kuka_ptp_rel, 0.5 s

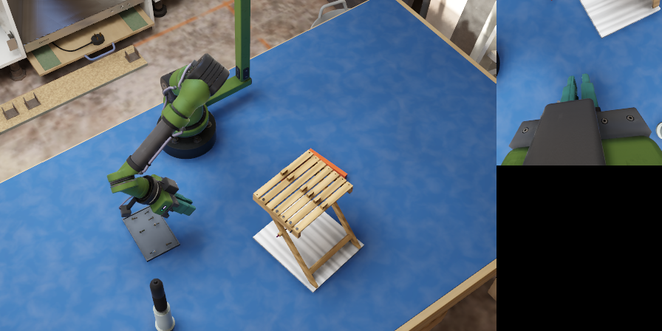R joints 2 38 -63 117 21 110 148, 272 -158 111, 22 60 -77, 97 -17 14, 12. Camera 1139 -574 1605, -48 33 -81, 57 82 0

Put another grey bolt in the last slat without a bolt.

PTP_REL {A1 -8.76, A2 7.99, A3 -11.62, A4 9.77, A5 10.28, A6 -27.12, A7 -3.20}
